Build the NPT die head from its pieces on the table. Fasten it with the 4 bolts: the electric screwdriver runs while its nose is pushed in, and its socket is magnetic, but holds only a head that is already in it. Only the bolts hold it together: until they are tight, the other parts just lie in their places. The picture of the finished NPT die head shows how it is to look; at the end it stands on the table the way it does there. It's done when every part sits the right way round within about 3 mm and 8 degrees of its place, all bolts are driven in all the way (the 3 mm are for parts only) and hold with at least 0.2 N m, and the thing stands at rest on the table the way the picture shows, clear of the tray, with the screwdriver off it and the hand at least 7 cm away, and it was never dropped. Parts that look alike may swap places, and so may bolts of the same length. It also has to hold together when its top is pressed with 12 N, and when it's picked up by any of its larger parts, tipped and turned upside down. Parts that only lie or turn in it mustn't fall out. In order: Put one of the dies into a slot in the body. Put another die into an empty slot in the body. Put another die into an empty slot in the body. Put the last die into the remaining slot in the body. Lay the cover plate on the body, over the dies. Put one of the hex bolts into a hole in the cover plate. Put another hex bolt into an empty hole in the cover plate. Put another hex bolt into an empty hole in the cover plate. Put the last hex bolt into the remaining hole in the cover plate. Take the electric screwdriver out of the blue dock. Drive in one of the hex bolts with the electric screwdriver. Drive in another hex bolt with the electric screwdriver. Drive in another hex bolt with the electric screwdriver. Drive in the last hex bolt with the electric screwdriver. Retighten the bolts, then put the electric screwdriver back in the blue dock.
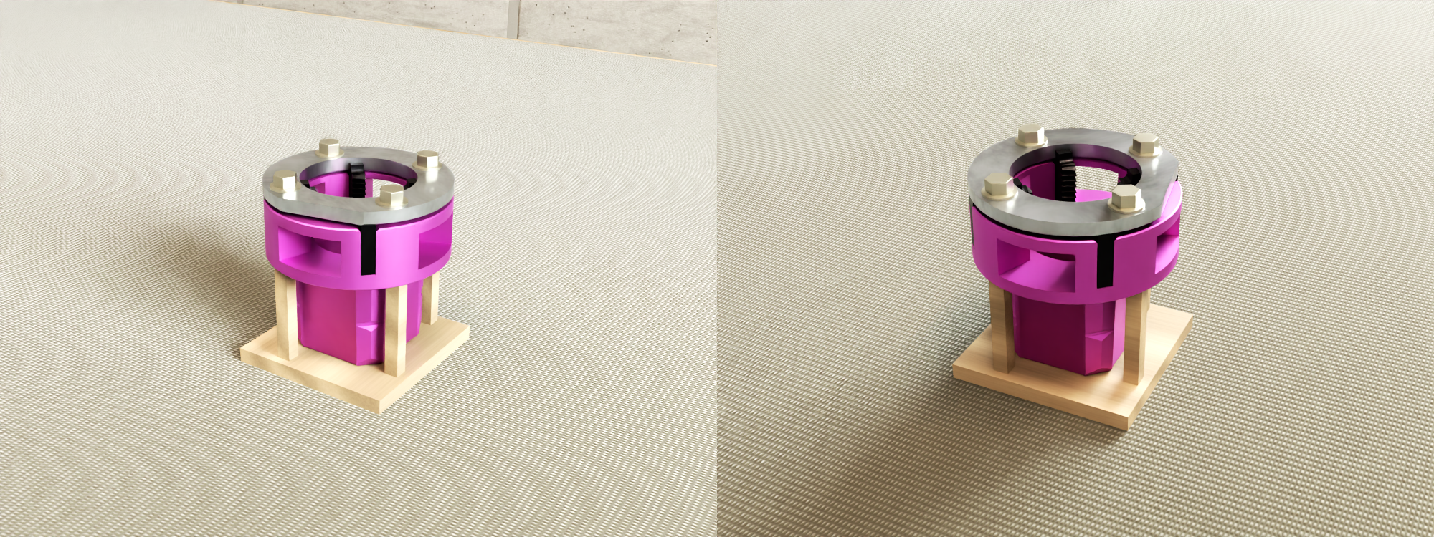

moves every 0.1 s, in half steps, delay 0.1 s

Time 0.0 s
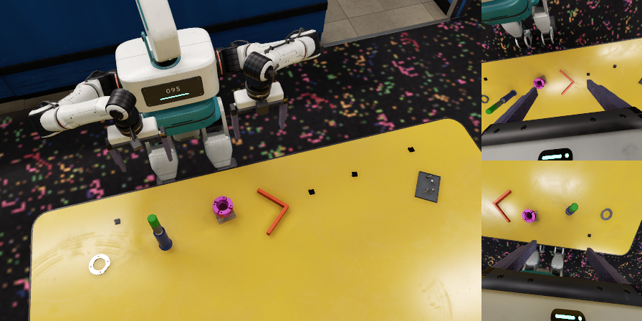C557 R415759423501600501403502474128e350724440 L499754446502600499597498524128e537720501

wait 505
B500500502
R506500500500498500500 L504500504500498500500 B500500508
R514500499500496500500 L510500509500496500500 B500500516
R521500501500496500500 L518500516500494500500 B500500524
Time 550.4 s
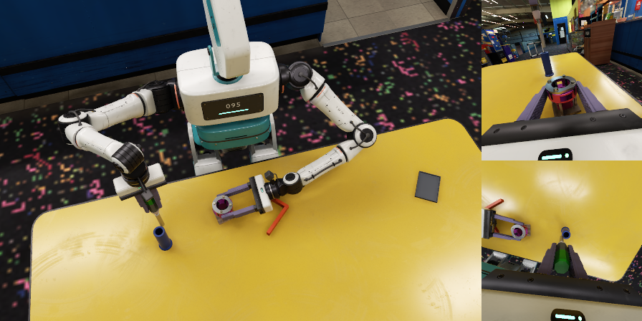C557 R417777395501600502408502461028e365735440 L462829419405523480479499598072e590801473

R487532493
R496542499
R503548500
R504554498
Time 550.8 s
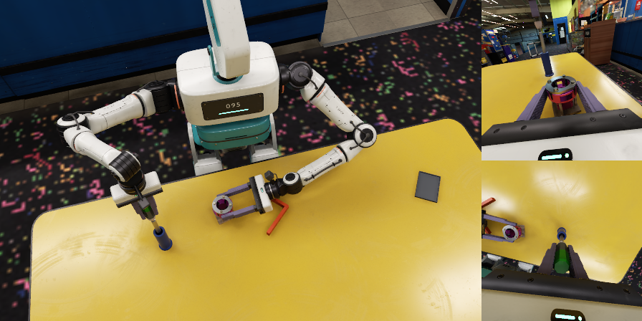C557 R415785393501600501408501461028e362739441 L462829419405523480479499598072e590801473

R503558497e489516503
R501558499
R497556500
R497550500
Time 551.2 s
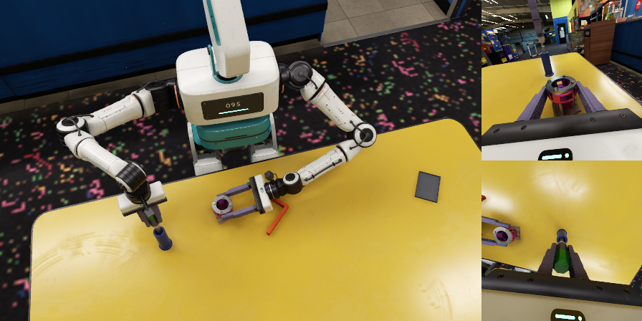C557 R415798393501600501408501461028e360743441 L462829419405523480479499598072e590801473

R499540499
R500530500
R501520499
R501514499
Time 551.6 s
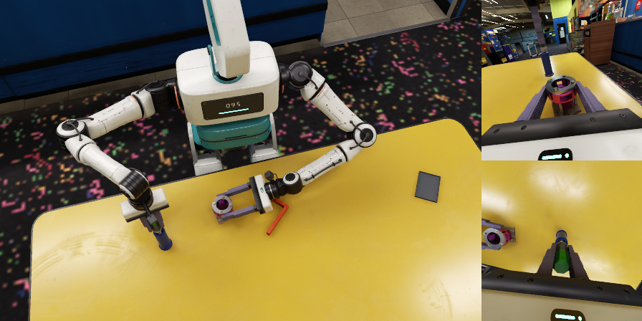C557 R414807393501600501408501461028e359747442 L462829419405523480479499598072e590801473

R501510499
R500508500
R500506500
R500504500
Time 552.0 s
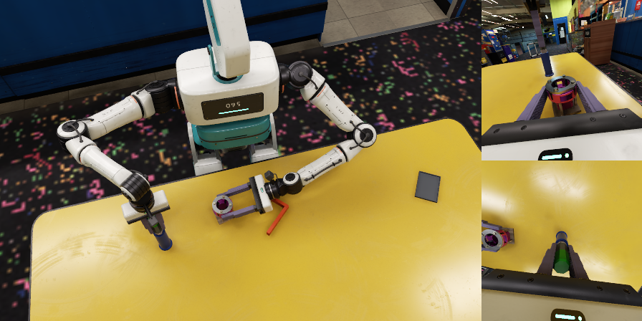C557 R415809392501600501408501461028e359748441 L462829419405523480479499598072e590801473

hold
R499502501
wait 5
R499504501501500501518 L501502499500498500518
hold
hold
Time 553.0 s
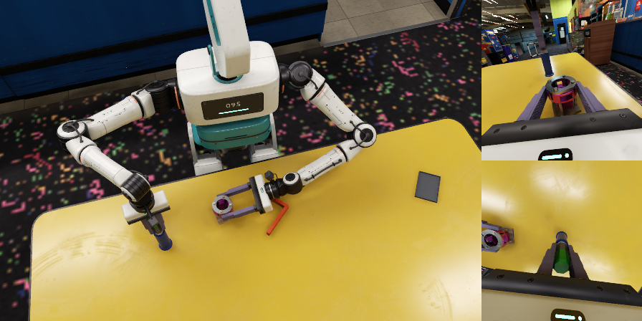C557 R415809392501600501408501461028e359748441 L462829419405523480479499598072e590801473

hold
hold
hold
hold
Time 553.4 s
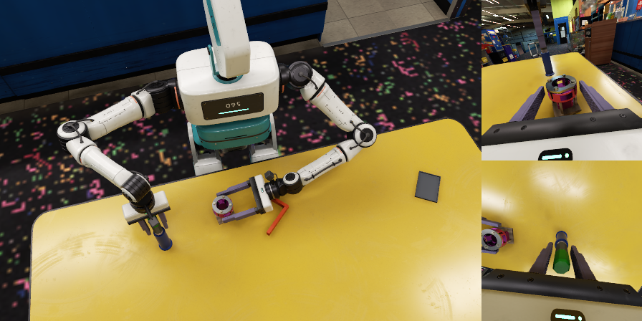C557 R415810392500600501408501461046e359748441 L462829418405523479478499598090e590801473

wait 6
R500498500 L501498501
R499492499 L507496504
R499484499 L516494506
R499474501 L529490507
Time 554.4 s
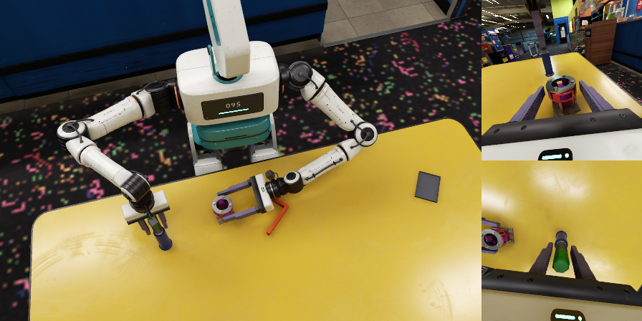C557 R414809392500600501408501461046e359748441 L463828419405523479478499598090e591800474

R499466501 L540486510
R499458501 L550484514
R500454500e506478503 L557482515
R501450499 L563478514
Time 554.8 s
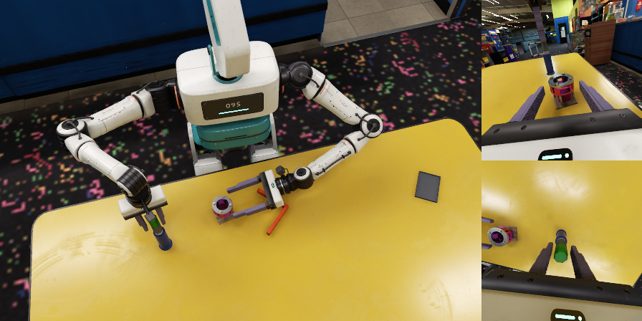C557 R414800392501600501408501461046e359746441 L473825421405523479478499598090e596798481

R504450498 L566474514
R503450503 L566472517
R500452503 L564470519500502500500
R499456501 L557472515
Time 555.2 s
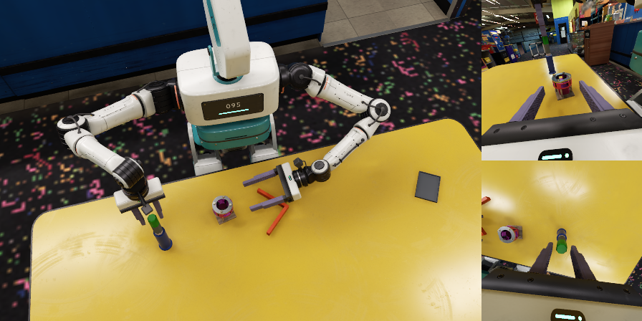C557 R415789393501600501408501461046e361741441 L488819425405524479478499598090e604793493

R499464499 L544478511
R499474499 L528486505
R499484499 L517492502
hold
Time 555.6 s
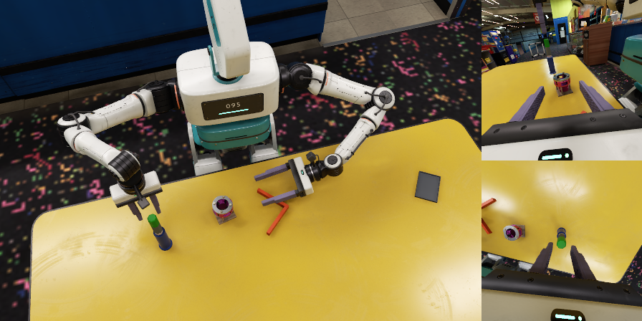C557 R414782393501600501408501461046e363738441 L497815427405524479479499598090e608787500

hold
R500500500
hold
hold
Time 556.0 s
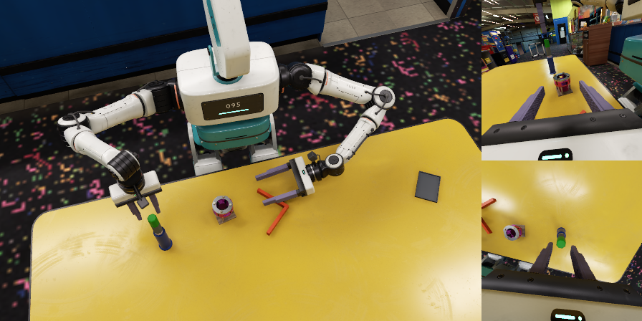C557 R414781392500600501408501461046e363738441 L497815427405524480479499598090e608786501

hold
hold
hold
hold
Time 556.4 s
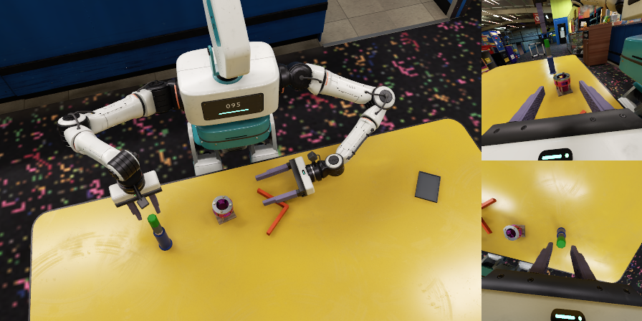C557 R414781392500600501408501461046e363738441 L497815427405524480479499598090e608786501

done
